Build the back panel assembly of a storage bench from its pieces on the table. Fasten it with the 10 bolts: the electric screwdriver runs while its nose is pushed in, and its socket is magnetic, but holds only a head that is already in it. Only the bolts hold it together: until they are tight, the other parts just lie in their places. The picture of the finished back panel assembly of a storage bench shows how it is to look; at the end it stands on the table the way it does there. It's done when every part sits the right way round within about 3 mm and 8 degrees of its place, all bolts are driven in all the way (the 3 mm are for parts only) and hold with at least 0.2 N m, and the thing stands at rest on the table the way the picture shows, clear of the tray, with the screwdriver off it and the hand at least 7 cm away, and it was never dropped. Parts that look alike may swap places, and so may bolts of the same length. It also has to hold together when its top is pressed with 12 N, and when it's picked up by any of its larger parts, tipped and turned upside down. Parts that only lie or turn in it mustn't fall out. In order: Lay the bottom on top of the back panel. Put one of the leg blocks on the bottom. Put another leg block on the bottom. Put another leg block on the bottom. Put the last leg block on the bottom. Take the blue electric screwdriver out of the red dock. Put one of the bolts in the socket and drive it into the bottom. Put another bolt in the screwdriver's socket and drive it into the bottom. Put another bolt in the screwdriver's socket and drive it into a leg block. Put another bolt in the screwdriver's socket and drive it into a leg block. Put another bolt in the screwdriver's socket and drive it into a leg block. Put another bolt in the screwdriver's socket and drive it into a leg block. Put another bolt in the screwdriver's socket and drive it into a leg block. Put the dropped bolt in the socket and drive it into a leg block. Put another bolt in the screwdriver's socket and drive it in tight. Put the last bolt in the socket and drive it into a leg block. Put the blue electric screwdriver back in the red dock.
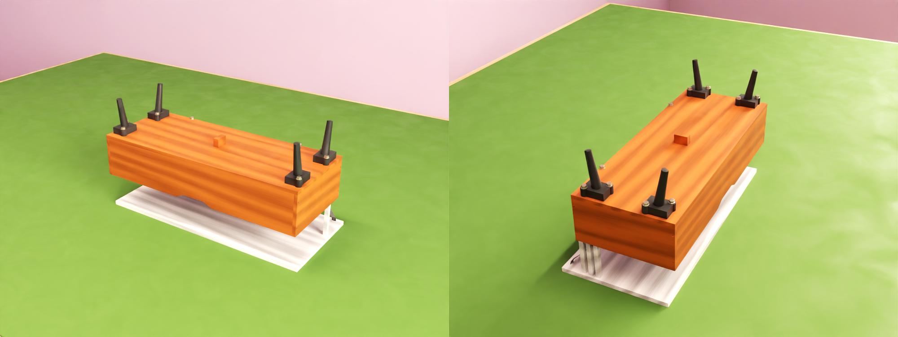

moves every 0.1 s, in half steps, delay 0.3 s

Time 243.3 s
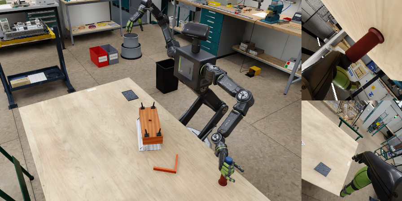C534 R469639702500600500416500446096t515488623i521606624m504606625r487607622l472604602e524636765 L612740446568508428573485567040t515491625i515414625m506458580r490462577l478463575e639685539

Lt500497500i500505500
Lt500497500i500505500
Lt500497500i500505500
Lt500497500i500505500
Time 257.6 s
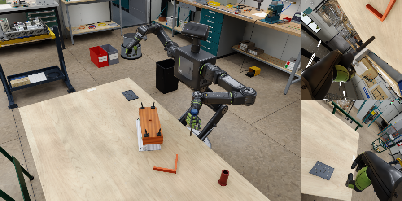C534 R460690692500600500407500462005t518531607i519560608m506544574r490540566l479539559e512656771 L563699493537509408592484535000t516455623i516445624m506458580r490462577l478463575e642682541

R488578484498508501500t499495504i498509505m500500502r500500502l500500502e472518484 L426476575503514501500
R488578484500510500500t499496504i498509505r500500502l500500502 L426474575500514500500e412474486
R488576484500508500500 L428476574500516500500
R486570488498508501500m500500501r500500501l500500501 L431472572501516502500
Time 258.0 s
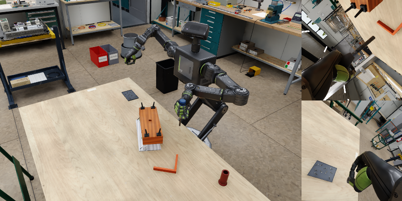C534 R457708688500600500405500468000t518539602i520550603m506543571r490540563l479539557e506660769 L547694509526509404596484524000t516455623i516445624m506458580r490462577l478463575e627678535

R488564491499508503500m500500501 L436480567503514501500
R492556491501506502500 L446482558502512499500
R495542491500504500500 L460484546500510500500
R497528495 L473488533501508502500
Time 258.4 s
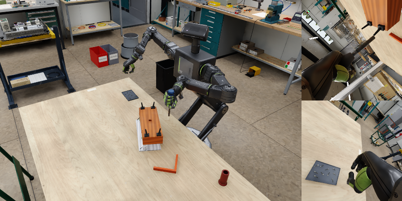C534 R454725685500600500403500474001t517535606i518559608m506543574r490540565l479539559e500662764 L530689525514509401598484513000t516455623i516445624m506458580r490462577l478463575e608672533

R499516498498502501500 L485492518
Le489490502
L501496502
hold
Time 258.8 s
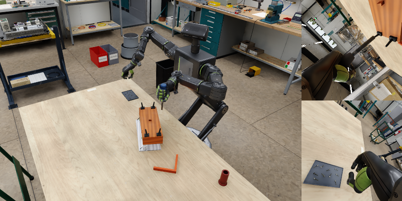C534 R452736683500600501403500477002t517535606i518559608m506543574r490540566l479539560e494661759 L520686535507509401599484505000t516455623i516445624m506458580r490462577l478463575e595670534

hold
hold
hold
hold
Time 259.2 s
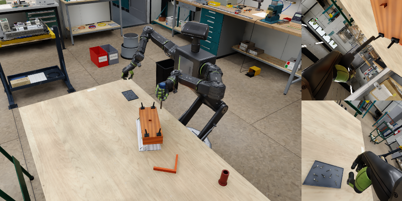C534 R452737683500600500402500478002t517535606i518559608m506543574r490540566l479539560e493659758 L519686536506509401599484505000t516455623i516445624m506458580r490462577l478463575e594669534

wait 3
L503498501502500499500
hold
L503496501
hold
hold
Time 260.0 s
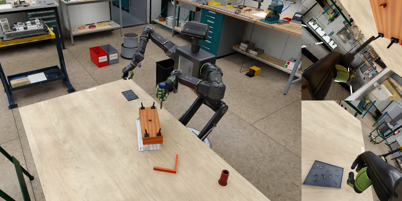C534 R452737683500600500402500478002t517535606i518559608m506543574r490540566l479539560e493660758 L519686536506509401598483505000t516455623i516445624m506458580r490462577l478463575e594669534

hold
hold
Lt501491496
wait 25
R502500499
R500514500502502499500
R497532502501504497500
R494552501500504496500
R493566504501506495500
